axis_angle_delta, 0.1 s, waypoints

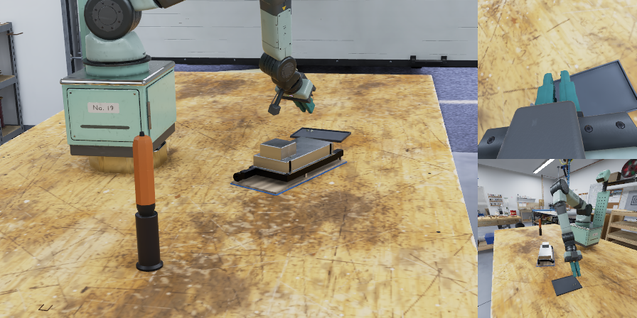R 421 328 76, 27 70 -66, 92 -39 -3, 11. Camera 637 -1728 570, -19 94 -30, 98 19 -2

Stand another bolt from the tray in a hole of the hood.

position: 0.2 -0.1 0.1; rotation: -0.22 0.76 -0.61 8.0
